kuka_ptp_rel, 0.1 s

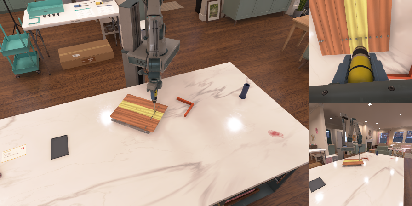R joints 69 33 2 113 -3 35 -66, 237 -428 198, -1 1 -100, -2 100 1, 32. Torso joints 600. Base. Camera 631 -1258 1047, -30 64 -70, 91 42 -1

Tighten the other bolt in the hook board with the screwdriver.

PTP_REL {A1 -0.05, A2 0.13, A3 -0.01, A4 0.00, A5 -0.01, A6 -0.13, A7 0.05}
GRIP(21.7)
